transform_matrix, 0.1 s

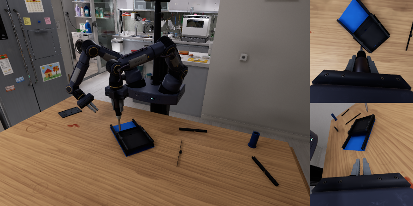R 436 -264 99, 6 83 -55, 91 -27 -32, 8. L 586 21 252, -1 0 -100, 1 100 0, 32. Base. Camera 1301 503 723, -83 -32 -46, -37 93 3
right matrix: 0.414 0.909 0.056 0.436 0.483 -0.271 0.833 -0.264 0.772 -0.318 -0.551 0.099; gripper: 0.008
left matrix: -1.000 0.007 -0.009 0.586 0.007 1.000 0.000 0.021 0.009 0.000 -1.000 0.252; gripper: 0.032
base: 0.000 0.000 0.000

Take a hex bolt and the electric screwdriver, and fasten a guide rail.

right matrix: 0.567 0.823 0.037 0.429 0.568 -0.423 0.706 -0.316 0.597 -0.380 -0.707 0.091; gripper: 0.009
left matrix: -1.000 0.006 -0.002 0.624 0.006 1.000 0.000 0.049 0.002 0.000 -1.000 0.243; gripper: 0.000
